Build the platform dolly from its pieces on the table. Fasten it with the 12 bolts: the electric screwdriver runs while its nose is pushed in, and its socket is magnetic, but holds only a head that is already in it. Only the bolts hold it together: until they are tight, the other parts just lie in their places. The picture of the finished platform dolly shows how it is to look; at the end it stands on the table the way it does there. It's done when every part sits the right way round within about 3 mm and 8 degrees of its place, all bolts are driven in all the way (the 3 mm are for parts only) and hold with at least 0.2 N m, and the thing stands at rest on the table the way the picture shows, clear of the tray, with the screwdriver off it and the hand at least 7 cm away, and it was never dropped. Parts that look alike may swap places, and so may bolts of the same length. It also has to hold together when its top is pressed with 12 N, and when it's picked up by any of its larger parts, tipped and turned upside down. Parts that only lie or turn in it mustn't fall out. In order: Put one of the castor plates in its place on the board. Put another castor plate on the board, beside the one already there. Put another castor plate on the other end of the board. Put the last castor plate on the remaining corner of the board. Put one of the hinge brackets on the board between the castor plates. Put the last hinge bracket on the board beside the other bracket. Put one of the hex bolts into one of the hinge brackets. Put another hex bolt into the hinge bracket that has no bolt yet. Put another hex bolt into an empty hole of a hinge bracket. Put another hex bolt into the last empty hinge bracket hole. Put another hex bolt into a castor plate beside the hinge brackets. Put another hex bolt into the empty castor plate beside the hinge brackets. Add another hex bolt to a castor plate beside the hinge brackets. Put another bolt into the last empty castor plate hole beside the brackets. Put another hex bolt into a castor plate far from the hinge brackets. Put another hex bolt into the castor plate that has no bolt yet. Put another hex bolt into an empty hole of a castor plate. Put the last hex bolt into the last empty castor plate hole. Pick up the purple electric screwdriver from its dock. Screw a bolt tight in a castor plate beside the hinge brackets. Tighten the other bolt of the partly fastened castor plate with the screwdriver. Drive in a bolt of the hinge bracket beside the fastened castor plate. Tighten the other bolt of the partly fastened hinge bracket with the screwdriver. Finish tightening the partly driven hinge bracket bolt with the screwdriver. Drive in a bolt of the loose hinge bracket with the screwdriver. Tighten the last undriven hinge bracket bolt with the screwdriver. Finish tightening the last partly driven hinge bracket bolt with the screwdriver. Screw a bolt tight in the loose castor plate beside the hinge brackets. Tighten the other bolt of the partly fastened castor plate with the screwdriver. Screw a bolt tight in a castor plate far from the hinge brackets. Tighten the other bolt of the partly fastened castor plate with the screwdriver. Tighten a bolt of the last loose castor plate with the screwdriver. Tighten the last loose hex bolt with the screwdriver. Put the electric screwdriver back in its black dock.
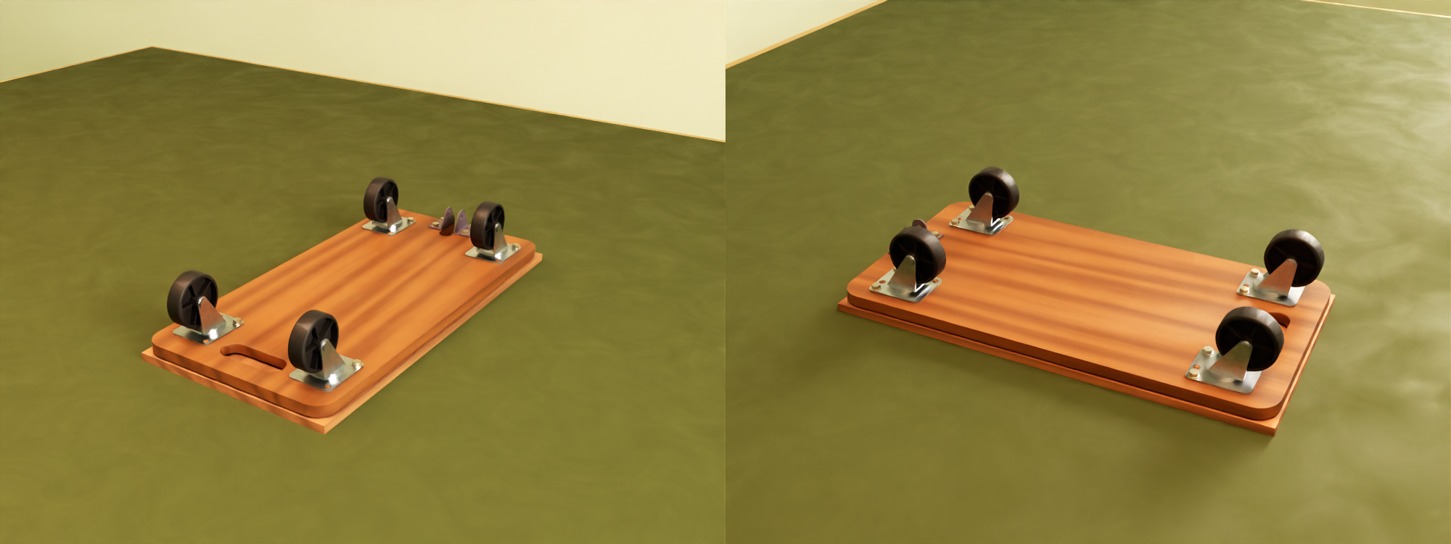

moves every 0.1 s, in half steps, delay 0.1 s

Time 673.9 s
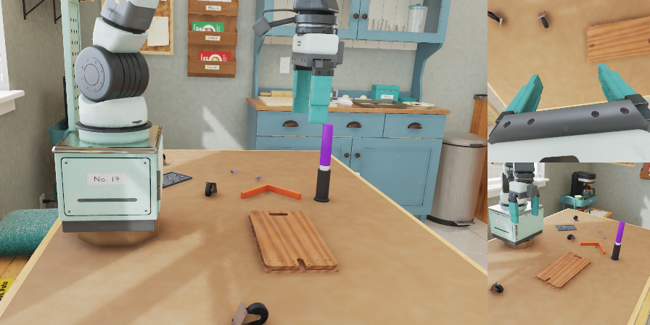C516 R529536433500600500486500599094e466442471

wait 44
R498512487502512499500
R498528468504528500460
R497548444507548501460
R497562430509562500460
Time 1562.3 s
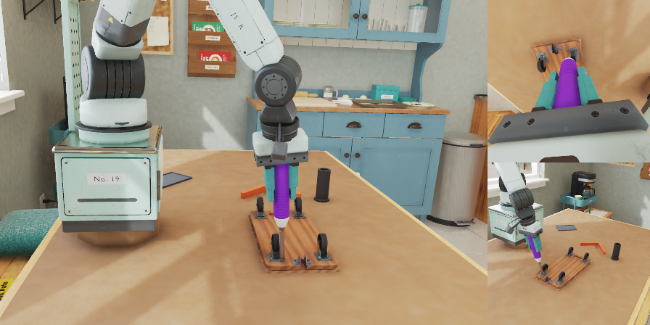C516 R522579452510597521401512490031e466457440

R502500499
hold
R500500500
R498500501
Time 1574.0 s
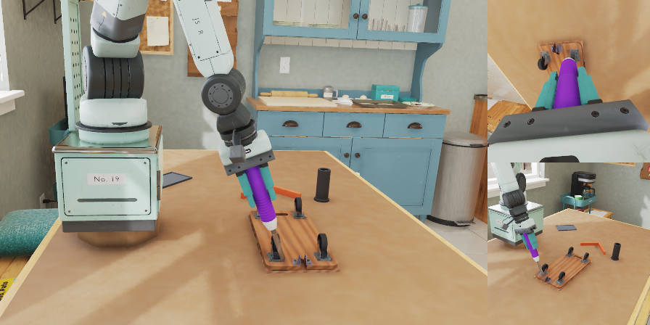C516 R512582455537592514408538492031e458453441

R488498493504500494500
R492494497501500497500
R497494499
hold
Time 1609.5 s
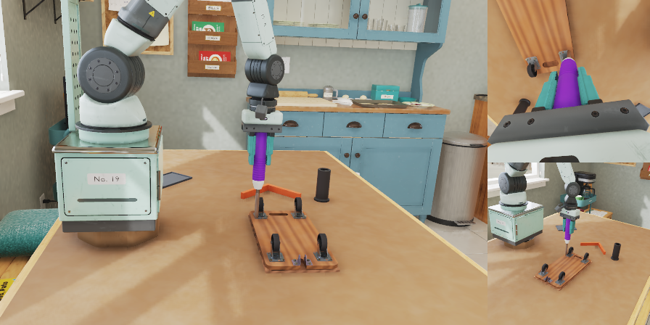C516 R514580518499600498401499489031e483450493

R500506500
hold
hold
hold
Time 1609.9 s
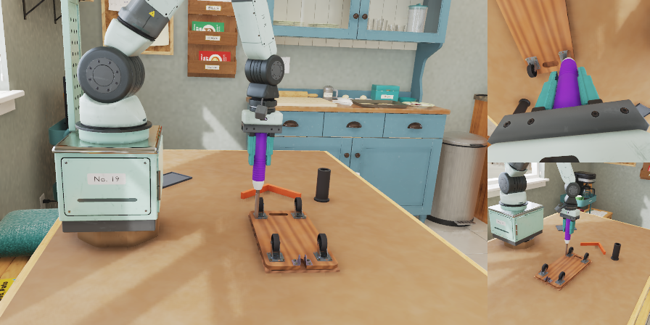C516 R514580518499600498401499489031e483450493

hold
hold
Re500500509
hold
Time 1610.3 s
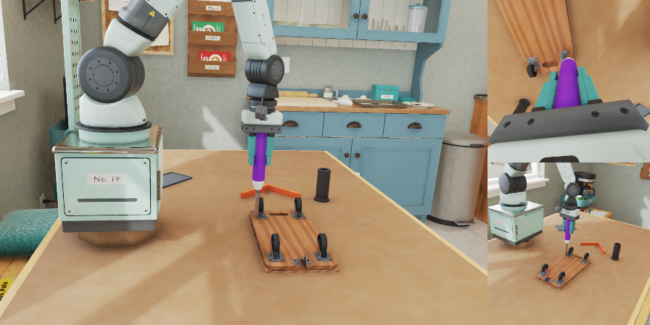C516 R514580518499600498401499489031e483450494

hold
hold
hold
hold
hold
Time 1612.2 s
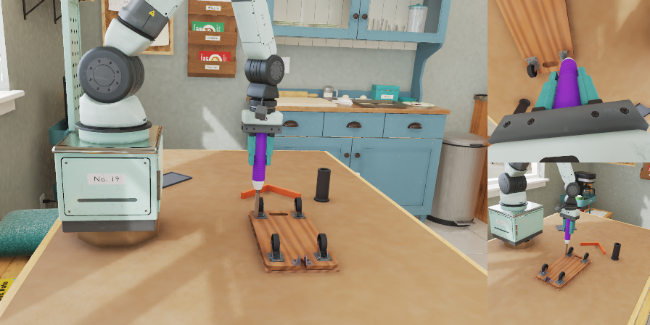C516 R514580518499600498401499489031e483450494

hold
R512502497502500508500
R525500492504500518500
R531502492506500522500
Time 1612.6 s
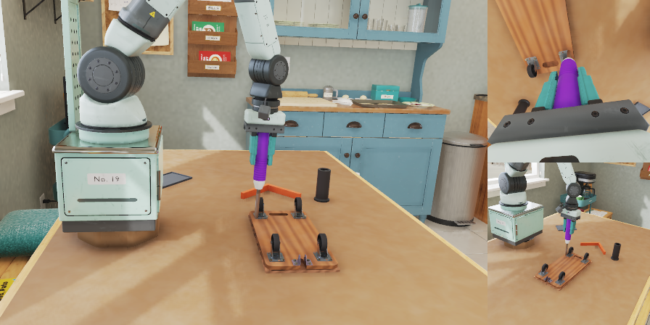C516 R516579517492600500401492489031e487452489

R531504494503500521500
R529504495503500521500
R529506495502500519500
R529506495502500517500
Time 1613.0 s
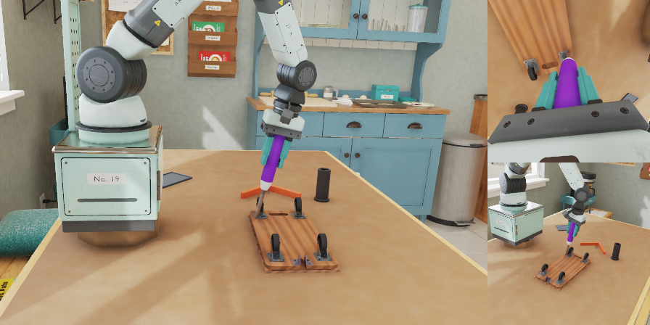C516 R522580516476597503404476489031e495460483

R527504496503500516500
R524504495502500514500
R522502494502500514500
R520502495502500513500
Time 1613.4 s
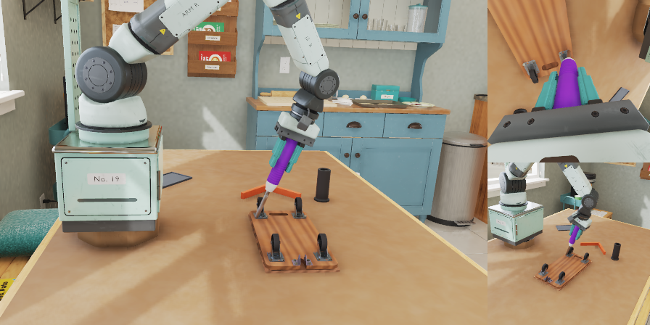C516 R527581515462592506408463488031e502468480

R518500496502500513500
R513496498500500509500
R507494501498500505500
R504496503
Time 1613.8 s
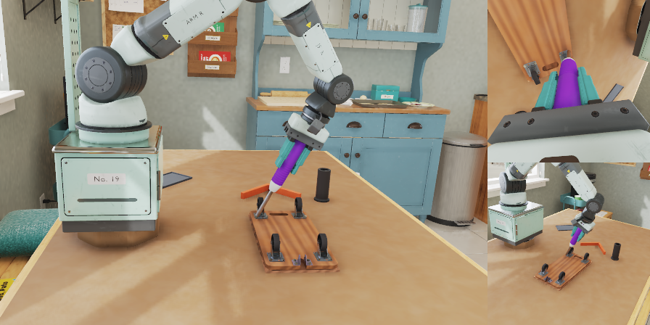C516 R530581515457590505410458488031e505472479

hold
hold
hold
hold
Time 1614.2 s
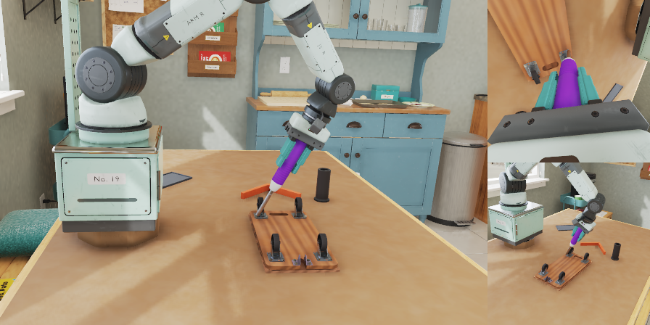C516 R530581515457590506410458488031e505472480

hold
hold
R500498500501500502500
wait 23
R499496498499500498500
R497492499499500494500
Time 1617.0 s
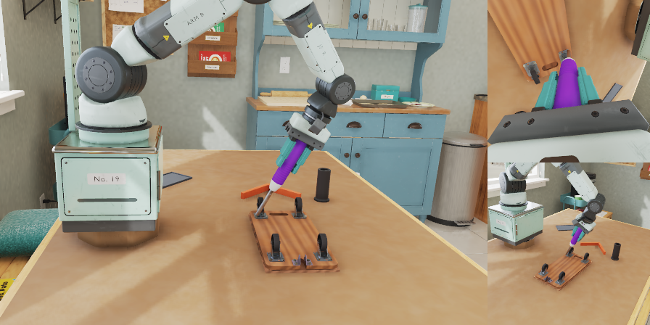C516 R530581515456590506410457488031e505472479

R491486500498500487500
R482478504496500478500
R475474508495500467500
R468474511493500459500
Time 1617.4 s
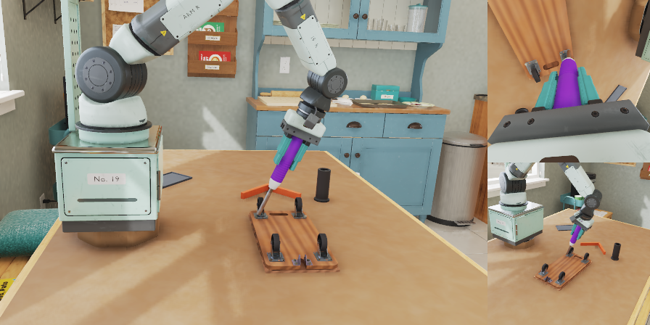C516 R526577516472596503405472489031e497462482

R466480512493500459500
R469488510493498468500
R478496506495500476500
R488502503
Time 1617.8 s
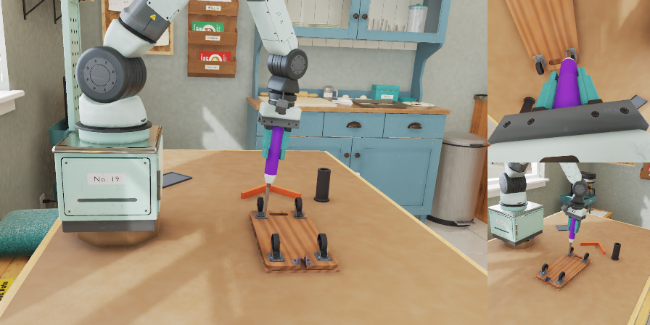C516 R521575518495600499401495489031e484450490

R495504503500500496500
R501504502
R501502502
hold
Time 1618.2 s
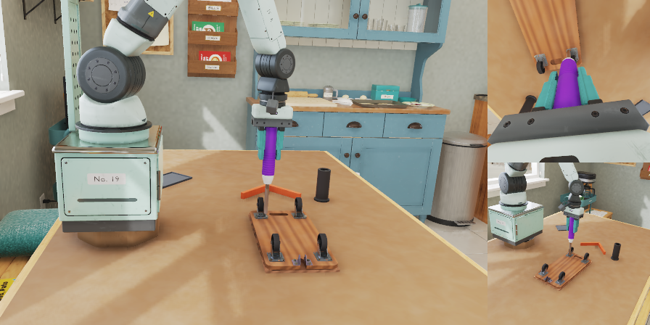C516 R520576518499600499401499489031e483450491

R500498500499500498500
R500498500
hold
hold
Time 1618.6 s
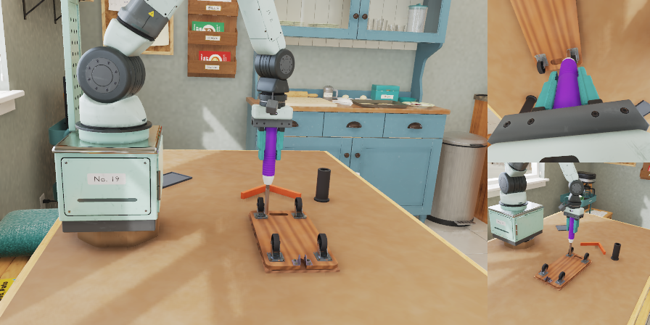C516 R520576518500600499401500489031e483450491

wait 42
R498502501
R498504501
R497504499
R499504498
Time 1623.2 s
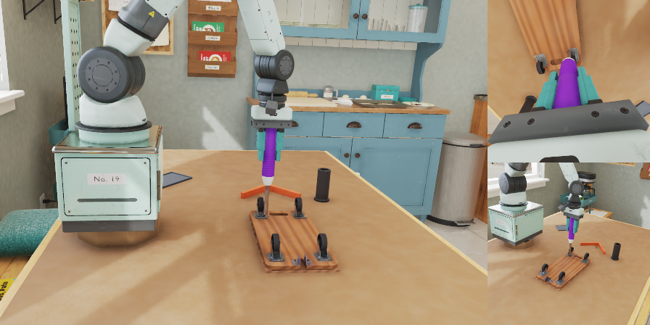C516 R519577518500600499401500489031e484450492

hold
R500502500
R497502499
hold
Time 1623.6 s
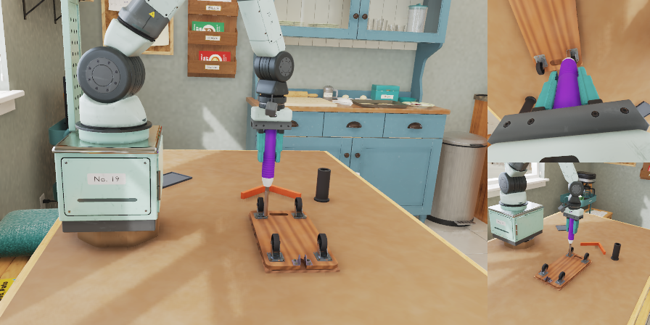C516 R519578518500600499401500489031e484450492

R495500498
hold
hold
R501496502
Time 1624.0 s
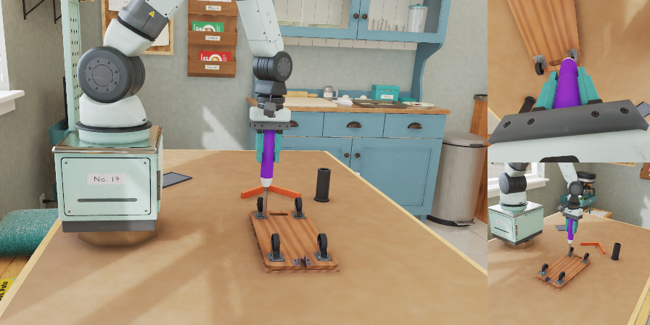C516 R519578518500600499401500489031e484450492

R504494503
R507494501
R507498501
R505500502
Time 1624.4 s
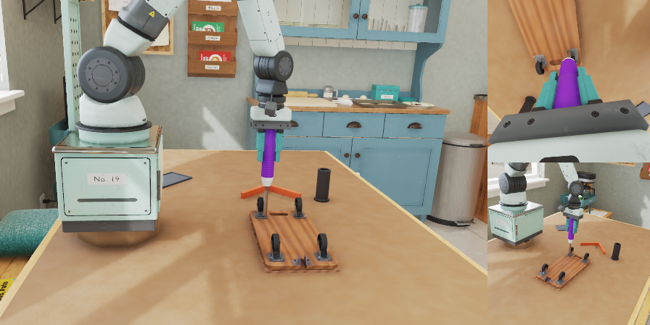C516 R519577518500600499401500489031e484450492

hold
hold
hold
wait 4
R500502500
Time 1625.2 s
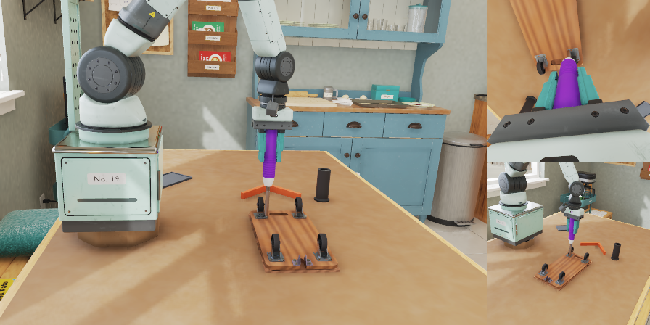C516 R520577518500600499401500489031e484450492

R501506502
R500506500
R499506498
hold
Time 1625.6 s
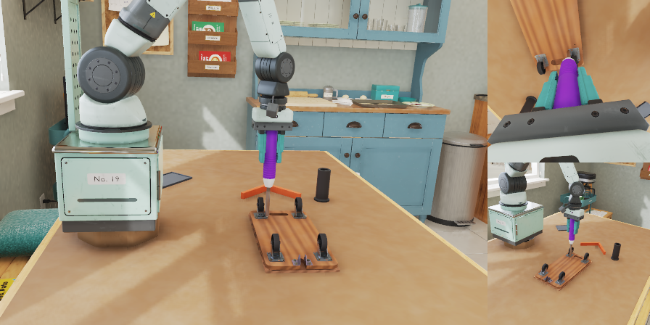C516 R520578518500600499401500489031e485451492

R498506501
hold
hold
R499504498
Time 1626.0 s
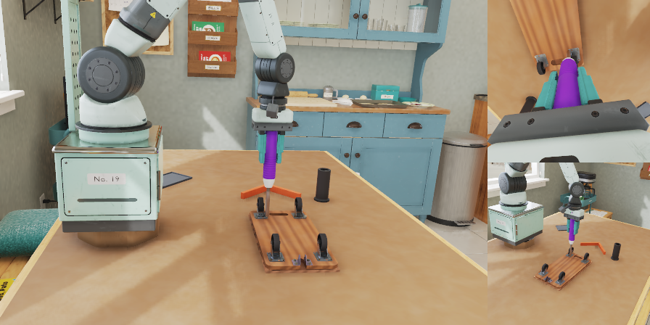C516 R520578519500600499401500489031e485451492

hold
R499506498
hold
hold
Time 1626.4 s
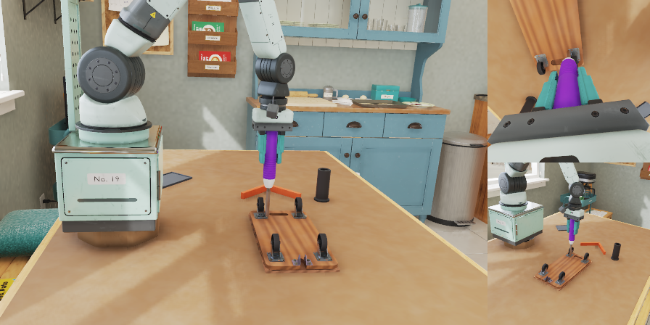C516 R520579518500600499401500489031e485451492

hold
hold
hold
R497506499
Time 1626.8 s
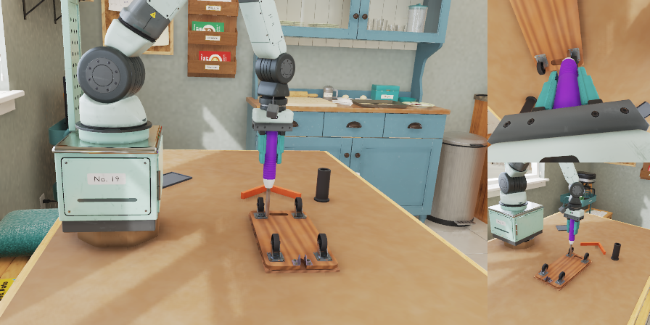C516 R520579518500600499401500489031e485451492

hold
hold
hold
hold
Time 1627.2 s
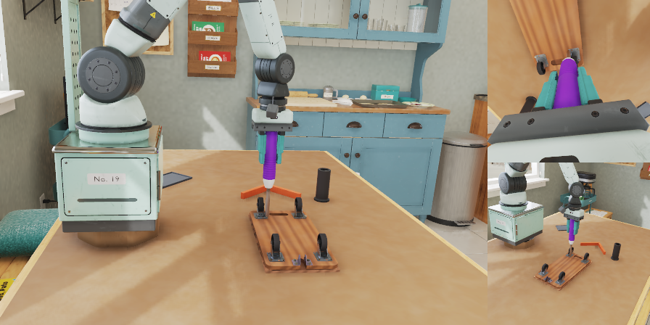C516 R520579518500600499401500489031e485451492

hold
hold
hold
R497502499
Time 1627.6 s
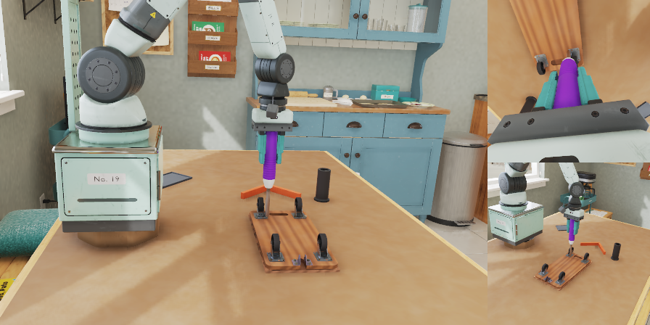C516 R520579518500600499401500489031e485451492

R496496497
hold
R496500497
hold
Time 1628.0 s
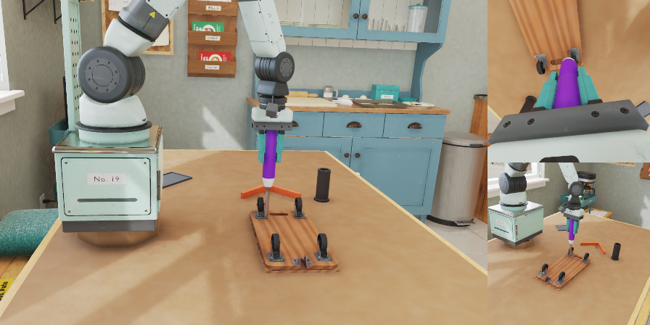C516 R520578518500600499401500489031e484450492

R497500499
R497500499
hold
hold
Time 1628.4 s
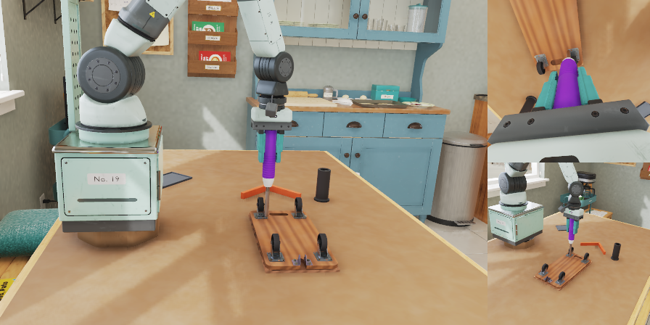C516 R520578518501600499401501489031e484450492

hold
R500502500
R503504501
hold
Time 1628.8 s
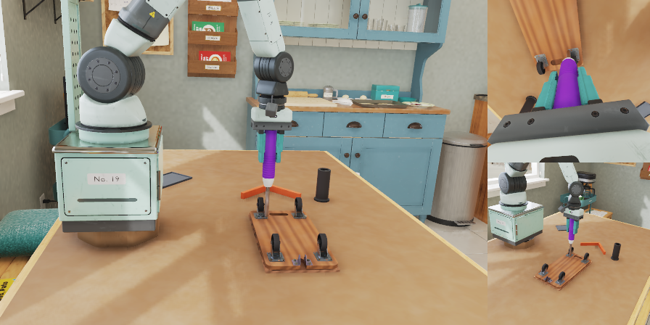C516 R520578518500600499401500489031e484451492

hold
hold
hold
hold
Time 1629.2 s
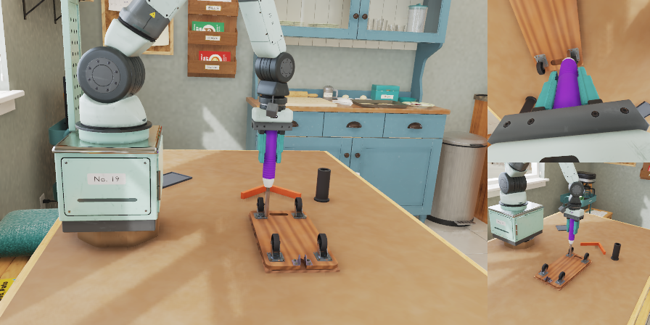C516 R520578518500600499401500489031e485451492

hold
hold
R500504500
hold
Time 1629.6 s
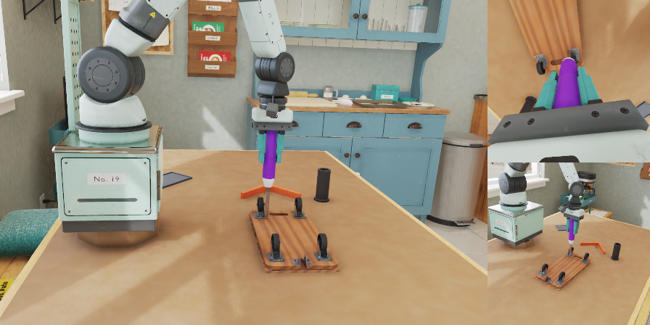C516 R520578518500600499401500489031e485451492

R500504500
R500504500
R500506500
hold
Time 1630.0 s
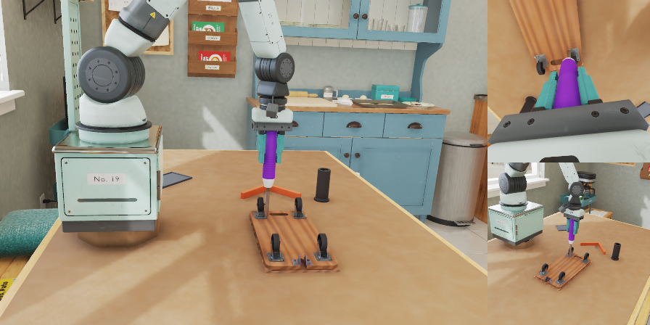C516 R520579518500600499401500489031e485451492

hold
hold
R500504500
hold
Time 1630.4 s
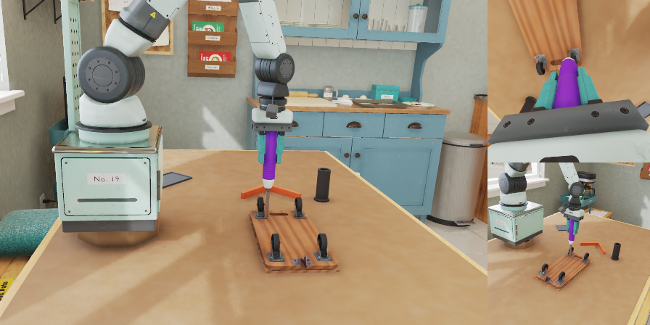C516 R520579518500600499401500489031e485451492

hold
R500506500
hold
R500504500
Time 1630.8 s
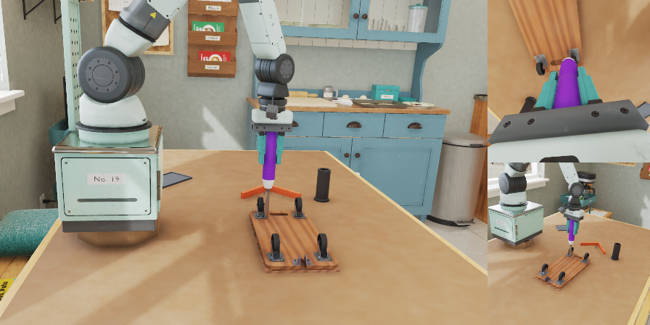C516 R520579518500600499401500489031e485451492

hold
hold
hold
hold
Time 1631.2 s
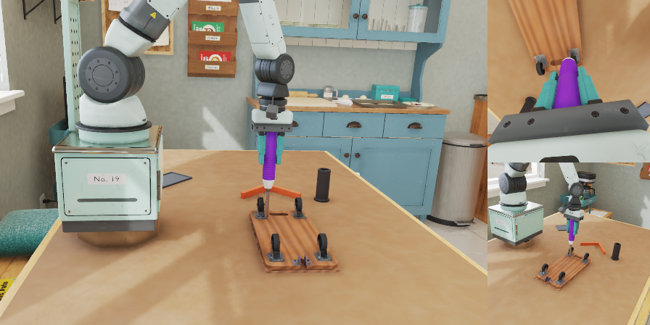C516 R520579518500600499401500489031e485451492

hold
hold
hold
R500504500
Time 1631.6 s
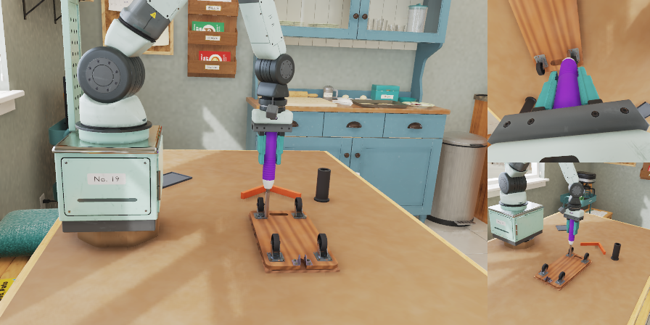C516 R520579518500600499401500489031e485451492

hold
R500506500
hold
R500504500
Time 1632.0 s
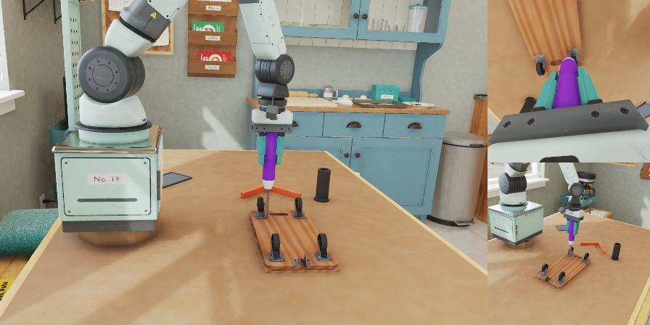C516 R520579518500600499401500489031e486451492

hold
R500504500
R500506500
hold
